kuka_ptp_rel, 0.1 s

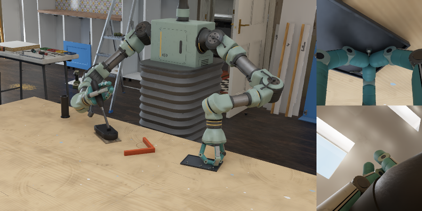R joints 39 34 -58 82 -13 63 -52, 516 -42 240, 15 86 48, -99 16 1, 23, tips 0 27 135, 10 11 154, -15 8 156. L joints 30 64 -44 104 -157 99 168, 435 451 2, 14 15 -98, -96 25 -10, 0, tips 0 9 130, 7 -4 130, -6 -4 130. Torso joints 354. Base. Camera 1760 1157 689, -77 -57 -29, -60 80 3

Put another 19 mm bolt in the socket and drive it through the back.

R: GRIP(29.2)
R: SET_index({index_x 1.0, index_y 0.8, index_z 0.8})
R: SET_middle({middle_x -1.6, middle_y 1.0, middle_z 0.3})
L: GRIP(0.0)
L: SET_index({index_x 1.2, index_y -0.3, index_z 0.3})
L: SET_middle({middle_x -1.0, middle_y -0.6, middle_z 0.7})
